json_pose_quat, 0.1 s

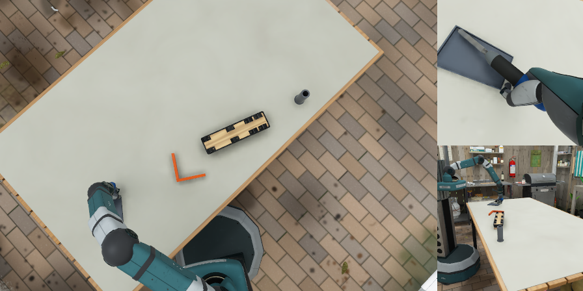R 465 338 23, -20 -51 -84, 37 75 -54, 0, tips 36 63 102, 20 35 71, 5 37 69. Base. Camera 432 -86 1386, 11 -3 -99, -22 -98 1
{"arm": {"position": [0.465, 0.338, 0.023], "rotation": [0.044, -0.210, -0.936, 0.280], "gripper": 0.000, "thumb": [0.036, 0.063, 0.102], "index": [0.020, 0.035, 0.071], "middle": [0.005, 0.037, 0.069]}, "base": [0.000, 0.000, 0.000]}

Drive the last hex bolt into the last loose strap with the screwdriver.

{"arm": {"position": [0.470, 0.335, 0.027], "rotation": [0.042, -0.210, -0.937, 0.277], "thumb": [0.034, 0.065, 0.101], "index": [0.021, 0.045, 0.057], "middle": [0.006, 0.046, 0.055]}}
